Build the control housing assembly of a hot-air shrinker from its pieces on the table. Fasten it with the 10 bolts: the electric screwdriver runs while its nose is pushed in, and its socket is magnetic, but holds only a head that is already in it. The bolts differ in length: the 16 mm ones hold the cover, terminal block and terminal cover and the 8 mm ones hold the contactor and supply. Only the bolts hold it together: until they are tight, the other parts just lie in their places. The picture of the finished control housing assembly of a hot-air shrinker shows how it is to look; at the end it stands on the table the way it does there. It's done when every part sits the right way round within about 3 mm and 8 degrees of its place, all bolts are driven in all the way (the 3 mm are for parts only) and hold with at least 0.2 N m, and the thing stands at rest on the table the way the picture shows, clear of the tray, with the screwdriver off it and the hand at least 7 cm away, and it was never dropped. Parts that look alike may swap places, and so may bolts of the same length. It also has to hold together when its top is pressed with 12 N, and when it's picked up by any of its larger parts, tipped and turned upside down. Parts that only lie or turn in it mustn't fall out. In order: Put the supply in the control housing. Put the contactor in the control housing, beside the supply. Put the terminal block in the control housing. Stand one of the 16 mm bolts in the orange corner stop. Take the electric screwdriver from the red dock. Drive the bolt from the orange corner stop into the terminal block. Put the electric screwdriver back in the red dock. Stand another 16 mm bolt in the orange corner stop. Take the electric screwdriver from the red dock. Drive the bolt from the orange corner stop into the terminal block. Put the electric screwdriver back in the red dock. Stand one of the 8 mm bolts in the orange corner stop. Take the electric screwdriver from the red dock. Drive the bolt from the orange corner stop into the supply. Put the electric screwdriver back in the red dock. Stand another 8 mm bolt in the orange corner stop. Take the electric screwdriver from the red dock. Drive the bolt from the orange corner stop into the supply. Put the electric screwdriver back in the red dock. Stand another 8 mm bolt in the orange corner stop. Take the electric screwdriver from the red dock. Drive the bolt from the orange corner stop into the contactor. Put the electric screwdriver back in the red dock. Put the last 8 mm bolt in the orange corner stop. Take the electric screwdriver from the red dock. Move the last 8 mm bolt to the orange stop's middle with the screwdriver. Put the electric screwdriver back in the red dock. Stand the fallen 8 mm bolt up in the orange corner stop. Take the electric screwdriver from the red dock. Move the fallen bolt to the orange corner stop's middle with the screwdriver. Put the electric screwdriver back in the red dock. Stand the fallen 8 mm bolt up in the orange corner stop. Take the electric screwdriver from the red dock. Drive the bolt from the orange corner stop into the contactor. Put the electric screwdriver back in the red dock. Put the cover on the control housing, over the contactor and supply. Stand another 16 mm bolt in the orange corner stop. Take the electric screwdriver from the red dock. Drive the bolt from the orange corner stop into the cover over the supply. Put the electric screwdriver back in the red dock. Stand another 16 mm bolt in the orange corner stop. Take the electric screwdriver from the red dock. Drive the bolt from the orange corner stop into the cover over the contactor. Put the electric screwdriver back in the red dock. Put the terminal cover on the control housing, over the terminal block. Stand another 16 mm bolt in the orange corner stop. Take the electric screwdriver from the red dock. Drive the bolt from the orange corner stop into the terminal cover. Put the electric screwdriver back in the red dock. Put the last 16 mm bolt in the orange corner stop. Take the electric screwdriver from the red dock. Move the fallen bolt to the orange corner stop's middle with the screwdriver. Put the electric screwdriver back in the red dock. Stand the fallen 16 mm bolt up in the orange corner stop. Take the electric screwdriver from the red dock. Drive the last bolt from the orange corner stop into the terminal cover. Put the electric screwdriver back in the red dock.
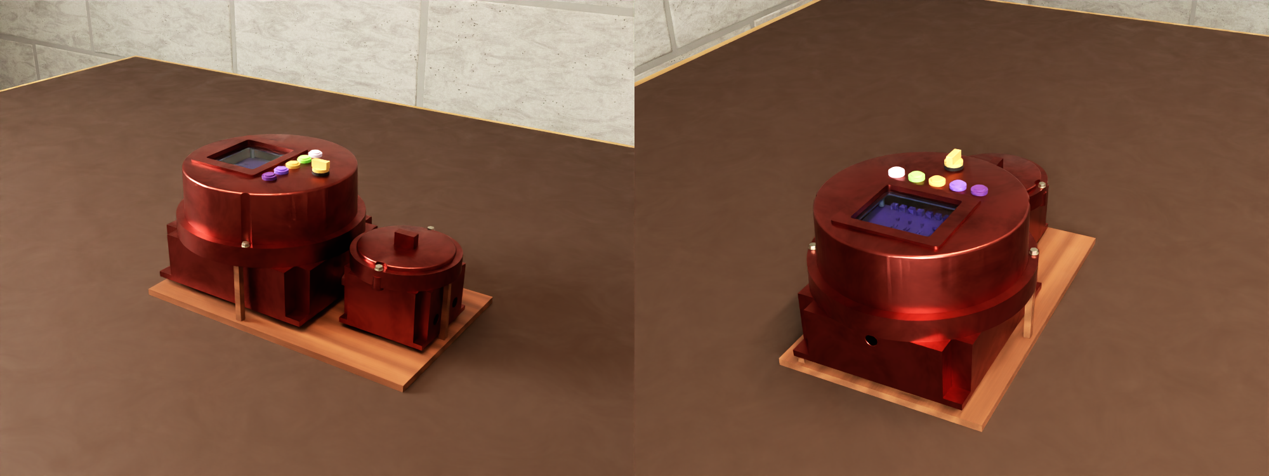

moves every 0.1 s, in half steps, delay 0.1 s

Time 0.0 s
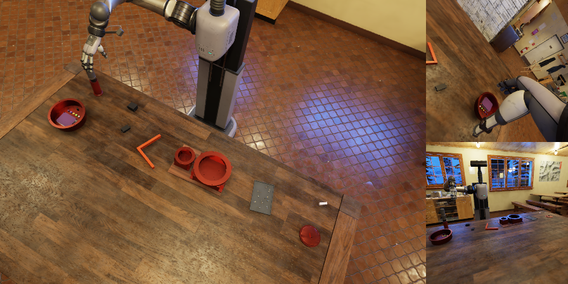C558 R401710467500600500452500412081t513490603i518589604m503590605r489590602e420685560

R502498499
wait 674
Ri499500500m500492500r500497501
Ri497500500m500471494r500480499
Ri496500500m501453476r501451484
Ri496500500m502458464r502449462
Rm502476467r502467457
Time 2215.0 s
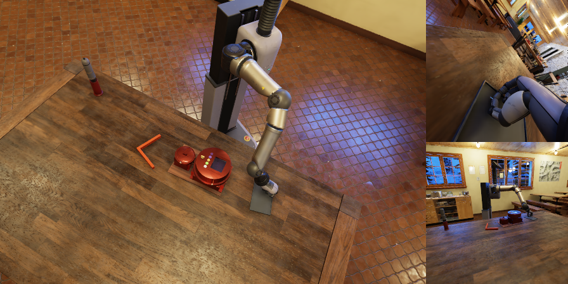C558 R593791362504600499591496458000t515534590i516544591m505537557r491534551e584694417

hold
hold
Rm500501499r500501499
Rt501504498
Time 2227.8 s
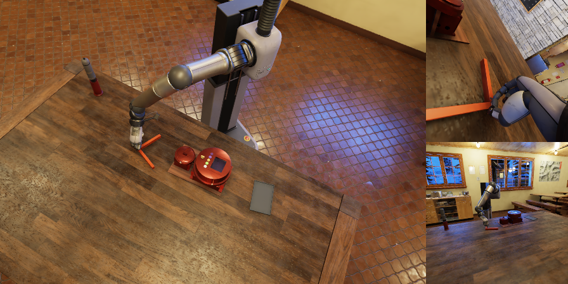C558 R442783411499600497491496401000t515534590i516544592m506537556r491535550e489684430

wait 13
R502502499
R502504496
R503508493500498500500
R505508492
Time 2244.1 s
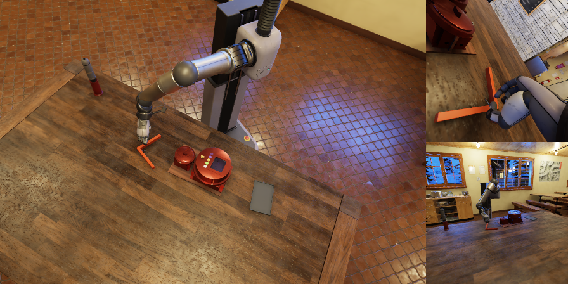C558 R451776418499600496491496400004t514528591i515551592m505537562r491534555e495676427

R528484523
R515492512
R508496505
hold
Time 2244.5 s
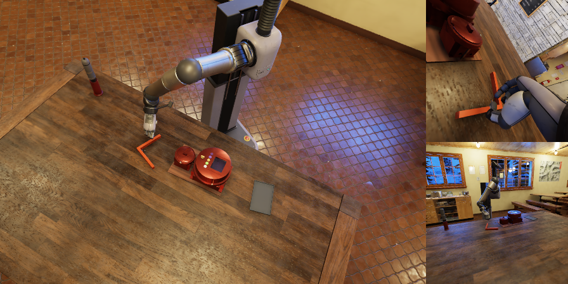C558 R457773422499600496491496400004t514528591i515551592m505537562r491534555e497672426

hold
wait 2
B500500499
B500499495
B501498487
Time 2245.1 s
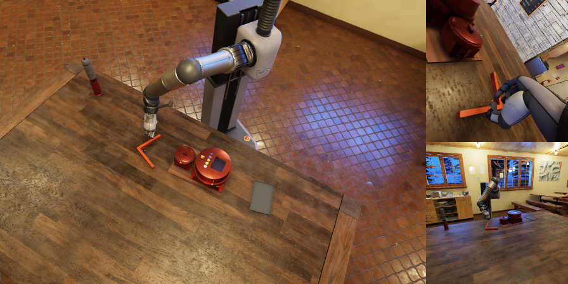C558 R457773423499600497491497400004t514528591i515551592m505537562r491534555e497672426

B501496477
B501495467
B501493459
B502492451
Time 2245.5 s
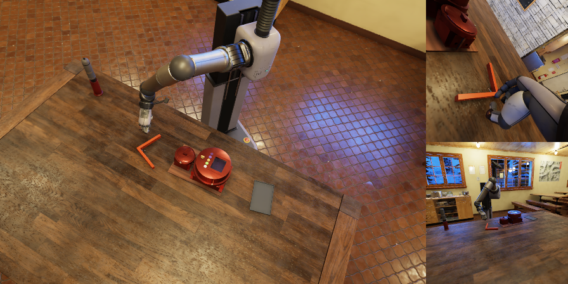C558 R449773430499600497483497401004t514528591i515551592m505537562r491534555e491672430

B502491444
B502490438
B502489432
B503488427
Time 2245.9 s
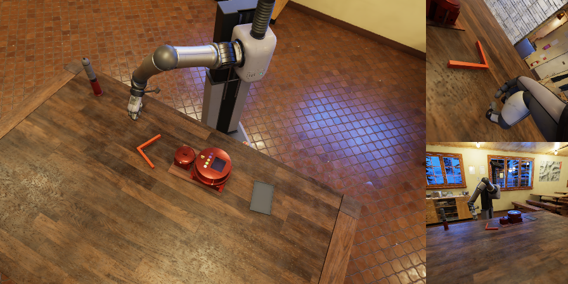C558 R434773449499600497466497406004t514528591i515551592m505537562r491534555e476672441

B503488423
B503487421
B502487419
B502486419
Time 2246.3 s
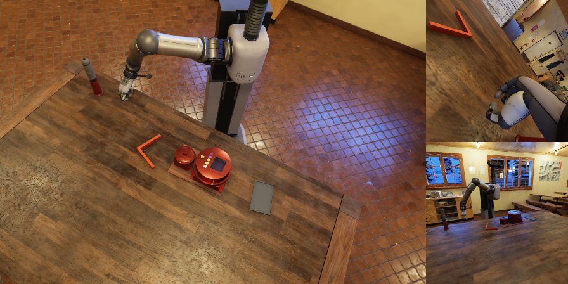C558 R419773478498600497445496416004t514528591i515551592m505537562r491534555e458672460

B503487419
B503487421
B502488423
B502488427
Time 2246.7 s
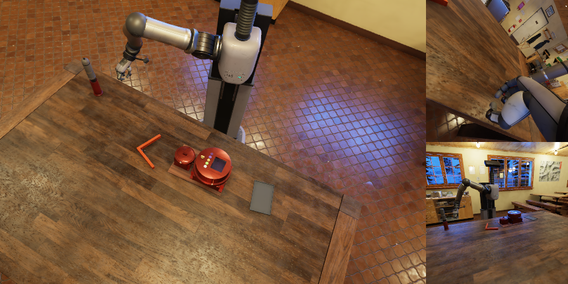C558 R411773511497600498427496432004t514528591i515551592m505537562r491534555e445672484

B502489432
B502490438
B502491444
B502492451
